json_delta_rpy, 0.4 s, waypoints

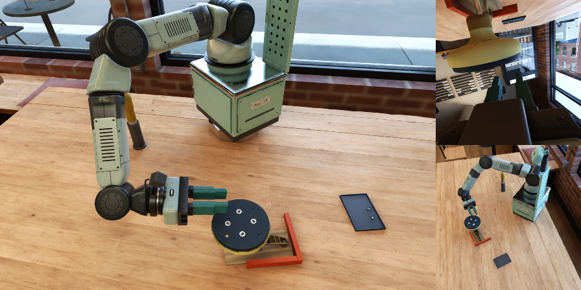R 297 358 160, -86 50 -12, -51 -86 0, 26. Camera 496 680 667, -39 -63 -67, -83 55 -4

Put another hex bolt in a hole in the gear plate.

{"arm": {"position": {"x": -31.4, "y": 19.9, "z": 7.5}, "rotation": {"roll": -11.5, "pitch": -18.3, "yaw": 16.2}}}
